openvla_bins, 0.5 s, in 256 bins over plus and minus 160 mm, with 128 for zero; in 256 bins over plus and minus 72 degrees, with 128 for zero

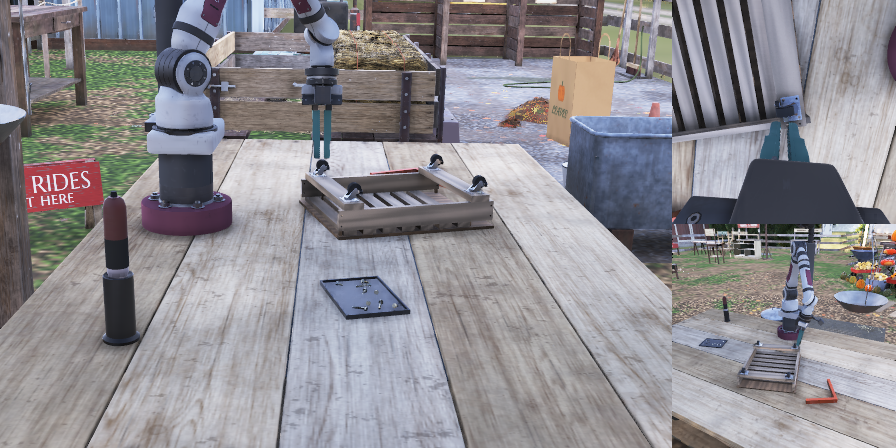R -29 -147 1806, 0 100 10, -100 1 -7, 8. Camera 475, 2 -96 -28

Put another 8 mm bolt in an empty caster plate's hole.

173 136 80 133 103 130 49
